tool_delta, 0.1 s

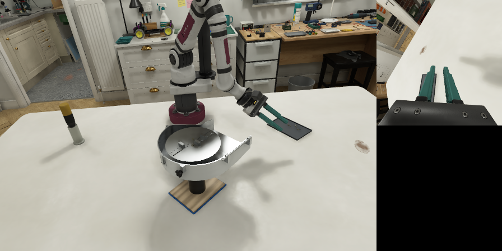R 282 502 713, 76 60 -25, -64 62 -46, 21. Camera 613, -5 56 83, 100 9 0

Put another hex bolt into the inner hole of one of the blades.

R479486520513495472500
